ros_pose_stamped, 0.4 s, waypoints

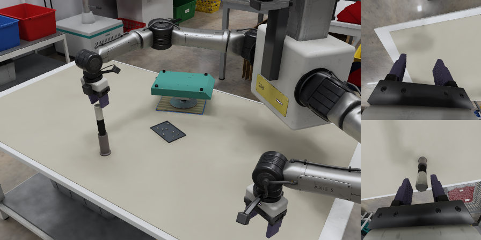R 660 -275 242, -10 -8 -99, -58 81 0, 43. L 330 404 183, 0 0 -100, 31 -95 0, 62. Base. Camera 723 941 899, -26 -81 -53, -95 31 -1
right_pose: {position: {x: 0.6598, y: -0.2746, z: 0.2419}, orientation: {x: 0.304, y: -0.950, z: 0.021, w: 0.060}}
right_gripper: {position: 0.0434}
left_pose: {position: {x: 0.3301, y: 0.4043, z: 0.1833}, orientation: {x: -0.988, y: -0.157, z: 0.000, w: 0.000}}
left_gripper: {position: 0.0617}
base: {forward: 0.0000, left: 0.0000, turn_left: 0.000}

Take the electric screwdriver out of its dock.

right_pose: {position: {x: 0.6589, y: -0.2746, z: 0.1832}, orientation: {x: 0.301, y: -0.951, z: 0.020, w: 0.060}}
right_gripper: {position: 0.0386}
left_pose: {position: {x: 0.3300, y: 0.4045, z: 0.1835}, orientation: {x: -0.988, y: -0.157, z: 0.000, w: 0.000}}
